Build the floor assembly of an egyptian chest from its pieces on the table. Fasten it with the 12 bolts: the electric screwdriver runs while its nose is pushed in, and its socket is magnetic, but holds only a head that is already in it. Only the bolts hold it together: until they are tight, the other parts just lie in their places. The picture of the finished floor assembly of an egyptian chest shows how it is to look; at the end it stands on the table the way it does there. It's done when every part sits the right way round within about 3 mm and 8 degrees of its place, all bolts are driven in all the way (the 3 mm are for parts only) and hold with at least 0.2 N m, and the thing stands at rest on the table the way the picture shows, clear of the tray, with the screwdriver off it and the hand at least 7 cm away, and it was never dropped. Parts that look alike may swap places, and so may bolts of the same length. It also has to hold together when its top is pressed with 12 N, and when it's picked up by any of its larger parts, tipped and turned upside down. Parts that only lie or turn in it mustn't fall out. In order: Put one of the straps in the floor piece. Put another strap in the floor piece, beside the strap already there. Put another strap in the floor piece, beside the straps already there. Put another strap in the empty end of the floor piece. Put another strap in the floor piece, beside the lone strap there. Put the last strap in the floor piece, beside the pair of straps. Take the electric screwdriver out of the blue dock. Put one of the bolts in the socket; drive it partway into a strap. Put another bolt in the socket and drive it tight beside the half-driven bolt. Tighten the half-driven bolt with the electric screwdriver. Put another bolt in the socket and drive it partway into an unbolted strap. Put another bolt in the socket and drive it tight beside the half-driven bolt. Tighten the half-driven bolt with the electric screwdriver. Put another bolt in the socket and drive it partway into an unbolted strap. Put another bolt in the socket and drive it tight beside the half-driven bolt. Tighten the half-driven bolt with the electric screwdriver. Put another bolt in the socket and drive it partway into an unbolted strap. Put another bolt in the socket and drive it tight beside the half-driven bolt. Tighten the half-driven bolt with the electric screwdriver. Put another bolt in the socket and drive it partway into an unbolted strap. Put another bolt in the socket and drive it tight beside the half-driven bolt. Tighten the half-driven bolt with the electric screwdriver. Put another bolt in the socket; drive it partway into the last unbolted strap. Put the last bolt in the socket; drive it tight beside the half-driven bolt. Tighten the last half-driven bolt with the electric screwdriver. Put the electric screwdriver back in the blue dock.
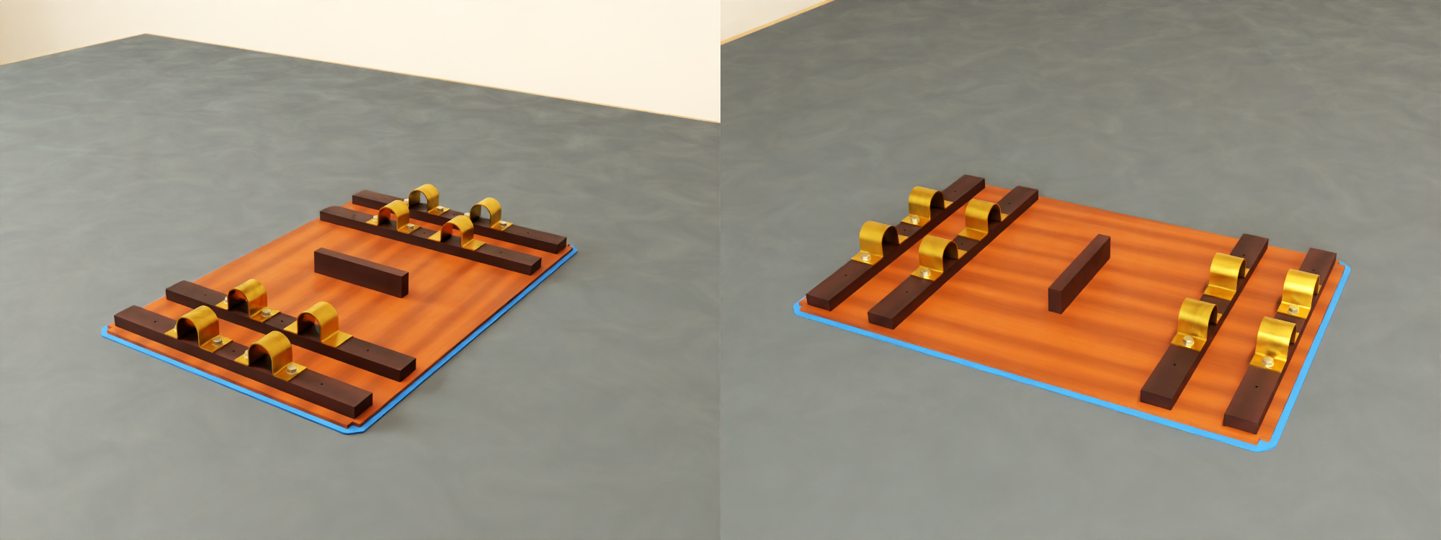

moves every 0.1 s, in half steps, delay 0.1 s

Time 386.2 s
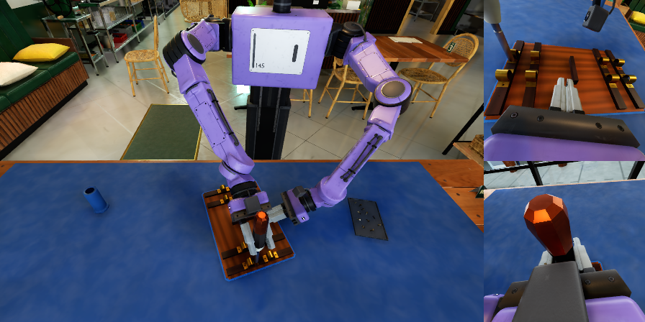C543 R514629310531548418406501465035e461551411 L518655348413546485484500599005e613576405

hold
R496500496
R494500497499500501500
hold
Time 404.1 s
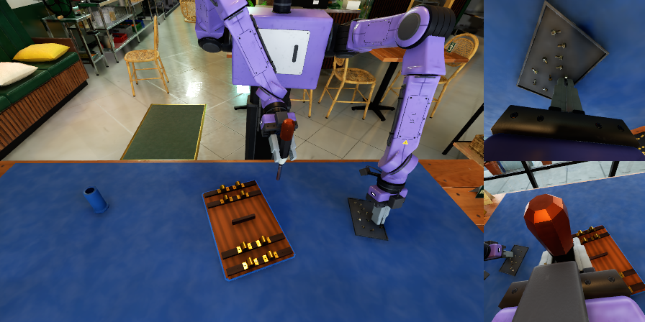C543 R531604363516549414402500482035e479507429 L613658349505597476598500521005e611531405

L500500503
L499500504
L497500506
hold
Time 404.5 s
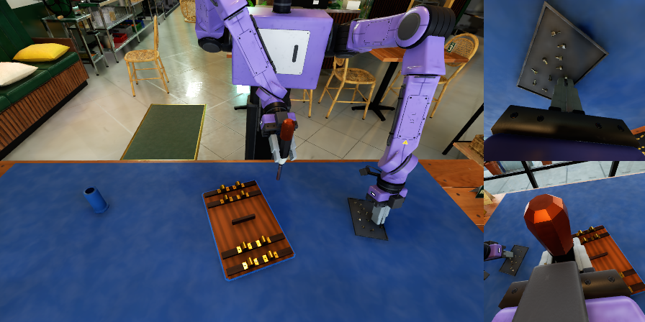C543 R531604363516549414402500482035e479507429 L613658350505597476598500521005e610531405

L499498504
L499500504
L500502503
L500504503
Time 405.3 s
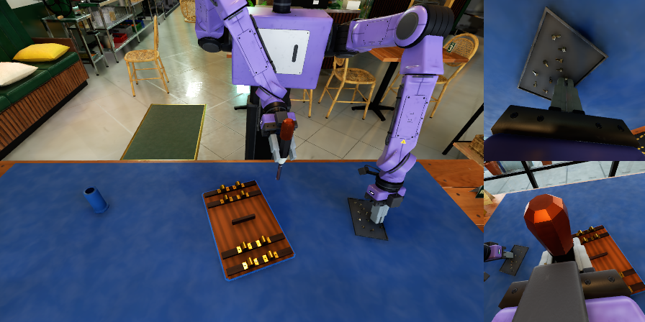C543 R531603363516549414402500482035e479507429 L613658350505597475598500521005e610531405

hold
hold
hold
hold
L501500501500500500497
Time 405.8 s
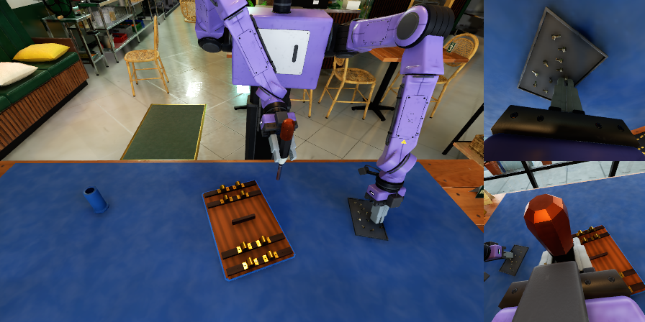C543 R531604363516549414402500482035e479507429 L613658350505597476598500521005e610531405

hold
hold
L500498500
L500494500
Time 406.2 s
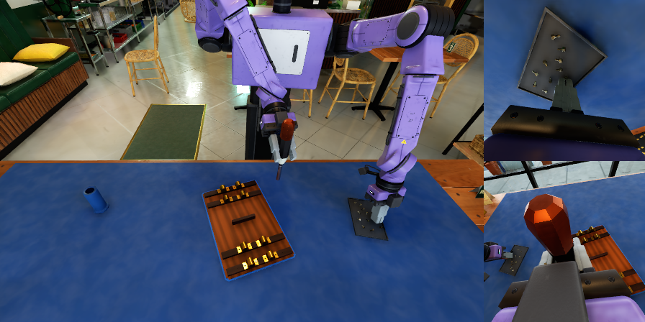C543 R531604363516549414402500482035e479507429 L613658351505597476598500521002e610530405

L500488500
L499480501500500500509
L499482501
L499488501
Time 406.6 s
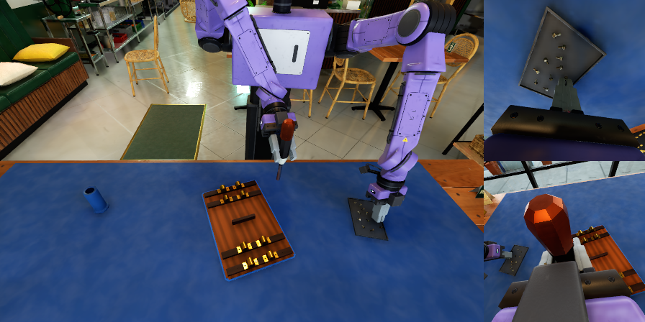C543 R531604363516549414402500482035e479507429 L613656350505597476598500521002e610528406

L500496500500500500509
L500498500
L500500500500500500509
hold
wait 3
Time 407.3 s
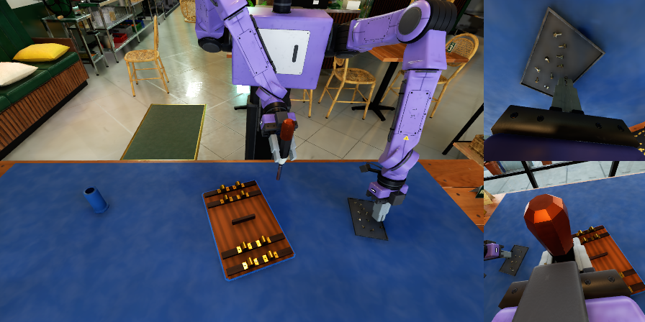C543 R531604363516549414402500482035e479507429 L613655350505597476598500521003e610528406

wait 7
L500490500
L500474500
L491462503500496506500
L476460510500488520500
L455468517501476538500
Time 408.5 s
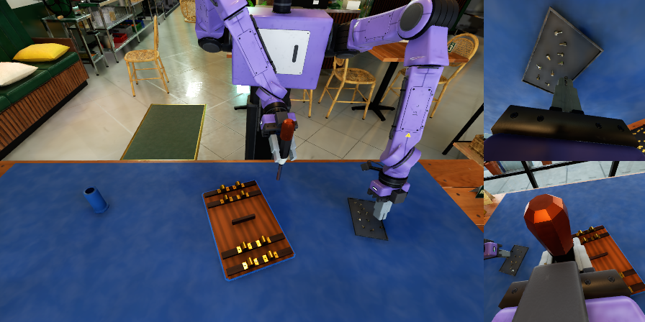C543 R531604362516549414402500482035e479507429 L612651350504597476598501522003e613524408

L433478521504466555500
L419488523508458565500
L411492523511456571500
L409494528516456574500
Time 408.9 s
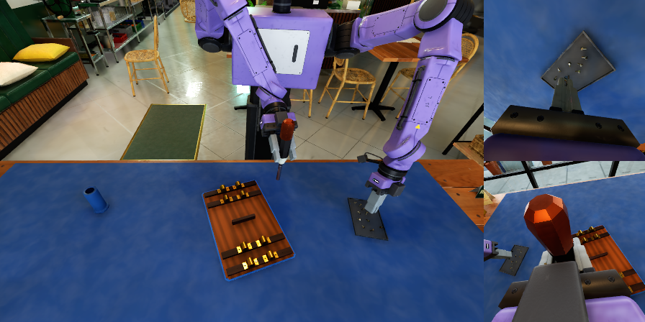C543 R531604363516549414402500482035e479507429 L601648354479595476586529541003e630527414

L411490526521456575500
L414488526523458575500
L416486526528460574500
L419488529532462572500
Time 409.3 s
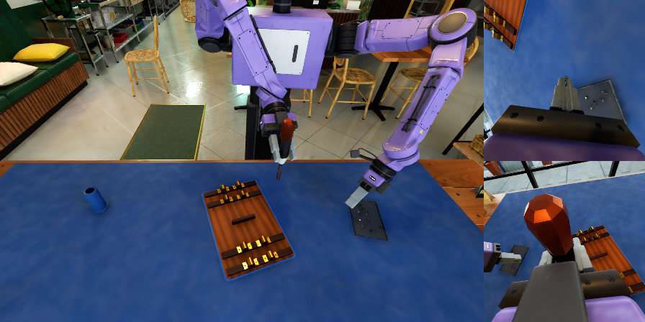C543 R531604363516549415402500482035e479507429 L585647358447582477555553564003e647542422

L421486528536466574500
L423486528539468574500
L425484526542472574500
L425484526545476574500
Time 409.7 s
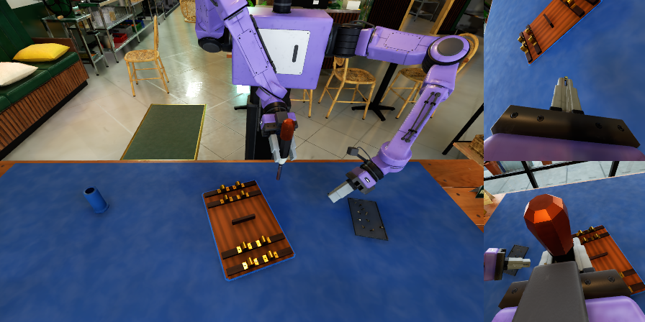C543 R531604363516549415402500482035e479507429 L571645363421558479517553583003e653558427

L422486526546480573500
L421486528547486571500
L422488526548490565500
L423488522545494560500
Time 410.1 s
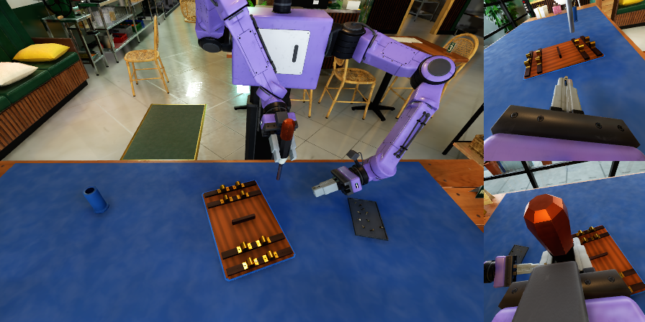C543 R531604363516549415402500482035e479507429 L557642368405527482490529595003e649571426

L425488518538496550500
L424490511528498537500
L422490504518500524500
L424492499511500514500e459536481
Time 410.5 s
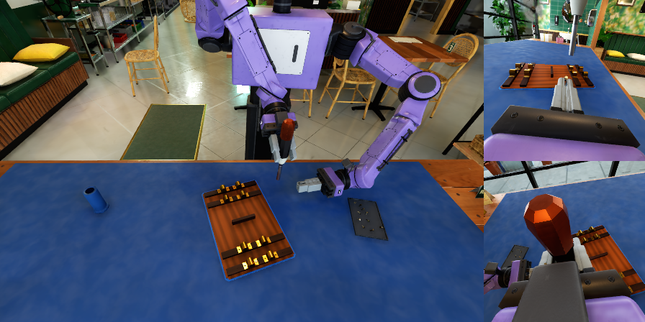C543 R531604363516549415402500482035e479507429 L546641370402505483483506598003e644579423

L427492494
L438496491
L452496491
L468496495
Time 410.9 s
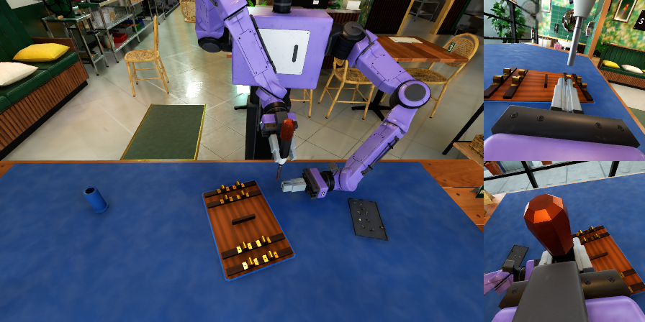C543 R531604363516549414402500482035e479507429 L532639369401499483483500599003e636584419

hold
hold
hold
hold
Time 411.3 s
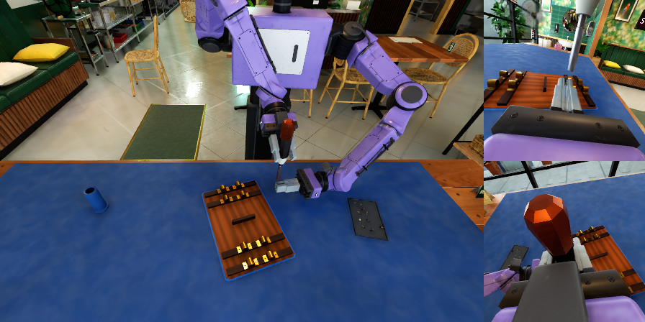C543 R531604363516549414402500482035e479507429 L529639369401499483483500599003e635584419

L500500500
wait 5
L499498501
L499494501
L499490501
L500488503
L500488503
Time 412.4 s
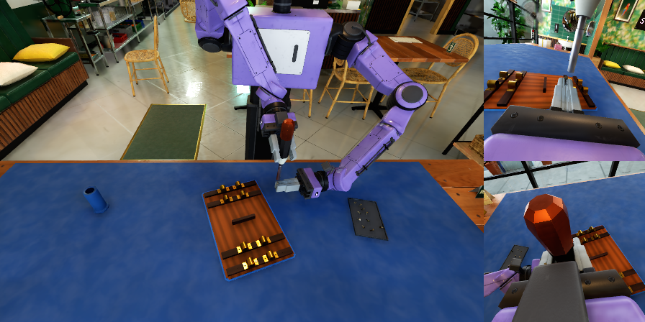C543 R531604363516549414402500482035e479507429 L529638369401499483483500599003e636584419

L501490501
L500490500
L500490500
L500490500
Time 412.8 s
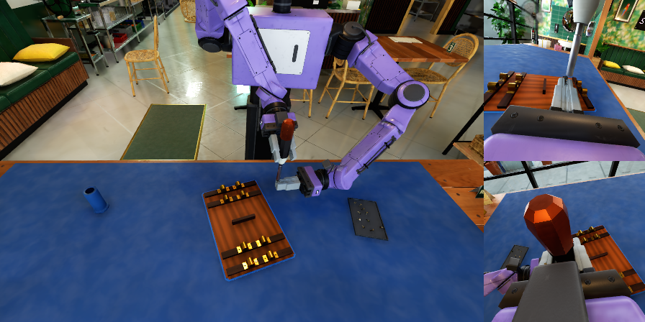C543 R531604363516549414402500482035e479507429 L529636369401499483483500599003e636583419

L501492501
L501492501
L504492501499500501509
L504492501
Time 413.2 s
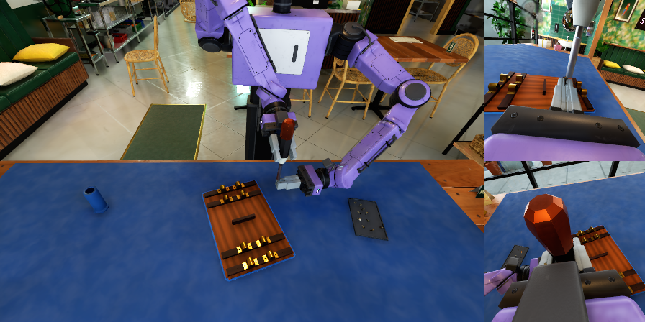C543 R531603363516549414402500482035e479507429 L529635369401500483483500599003e637582419

L504494501
hold
hold
L500498500
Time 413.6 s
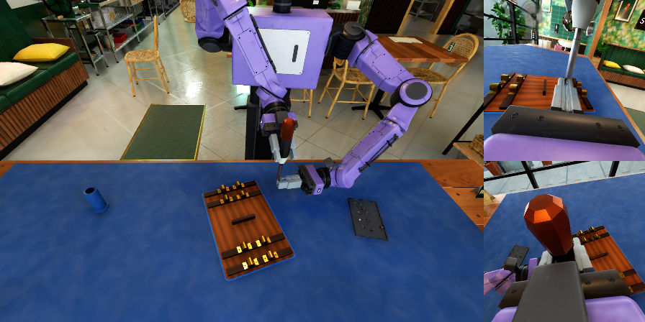C543 R531603363516549414402501482035e479507429 L530635369401500483483501599003e638582419

L499502501
L497506503
L496506507
L494506508
hold
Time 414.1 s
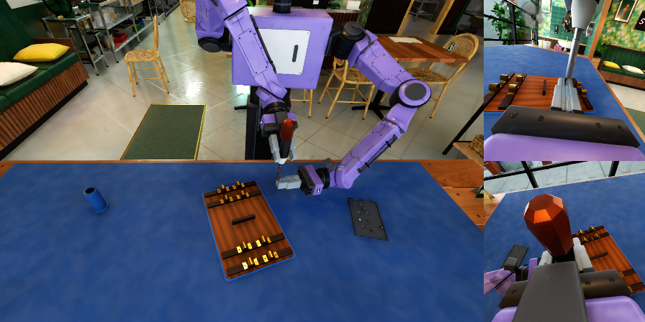C543 R531604363516550415402500482035e479507429 L529636369401499483483501599003e637583419

hold
hold
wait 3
L501498501500500500490
hold
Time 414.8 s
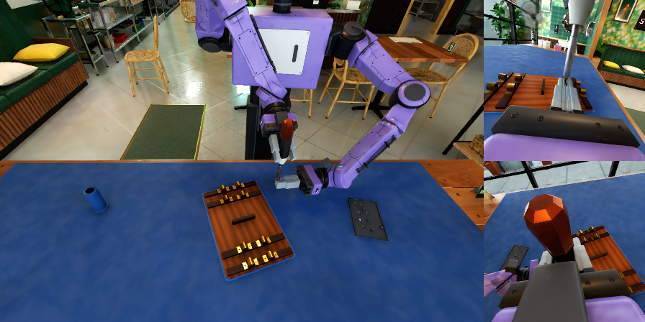C543 R531604363516549414402500482035e479507429 L529636370401499483483501599003e637583419

hold
L501496501
L500494500
L500492500
